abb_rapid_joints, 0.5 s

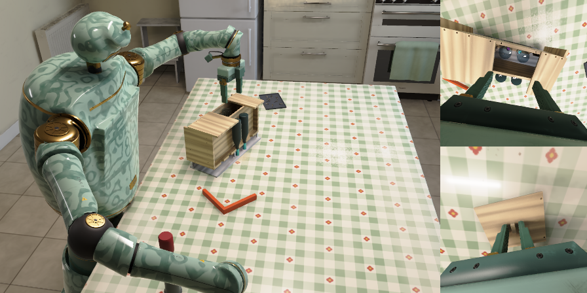R joints 88 55 -98 64 -112 83 -35, 557 -470 781, 0 0 -100, 33 -94 -1, 22. L joints 89 75 -62 118 144 -134 68, 419 374 997, 0 0 -100, 40 92 0, 84. Torso joints 257. Base. Camera 698 -1089 1723, -19 82 -54, 98 20 -4
T_ROB_R: MoveAbsJ [88.3,55.5,-97.9,63.9,-112.2,83.3,-34.5], vmax, fine, tool0;
T_ROB_R: g_MoveTo 21.8;
T_ROB_L: MoveAbsJ [88.6,75.5,-61.9,117.6,144.3,-133.8,68.2], vmax, fine, tool0;
T_ROB_L: g_MoveTo 84.0;
Set_torso [257.2];
Set_base [0.0,0.0,0.0];

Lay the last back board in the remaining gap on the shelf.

T_ROB_R: MoveAbsJ [88.2,55.7,-97.9,64.5,-112.6,82.9,-33.8], vmax, fine, tool0;
T_ROB_R: g_MoveTo 3.4;
